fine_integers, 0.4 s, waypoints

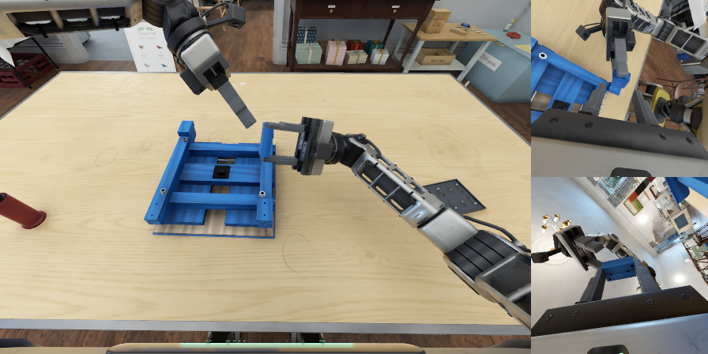R 402 -7 196, -24 91 34, -56 16 -82, 50. L 419 34 238, -37 -57 -73, -83 -14 54, 48. Base. Head 0 52. Camera 115 0 459, 61 0 -79, 0 -100 0
40192,-744,19614,-12423,1625,6791,5005,41886,3399,23758,19417,-13878,412,4758,0,0,0,11,9087

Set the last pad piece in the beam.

40182,-739,19610,-12437,1629,6802,4004,40352,926,20625,19344,-13851,481,4758,4,0,0,10,9085
